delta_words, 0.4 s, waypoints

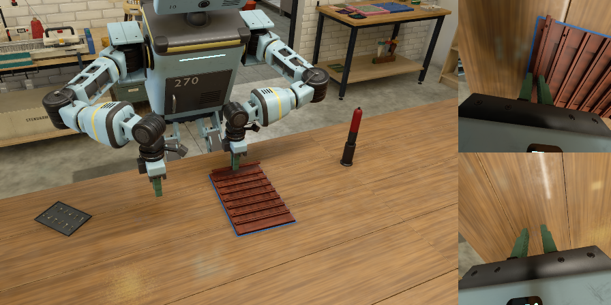R -207 722 851, 0 100 1, 33 0 -94, 25. L 28 807 1086, 0 100 1, 32 1 -95, 11. Base. Camera 1604, 1 57 82, 100 -1 0

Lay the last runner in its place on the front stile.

R right 0 L left 1 down 6 tipaway 0 close 11 B500500500
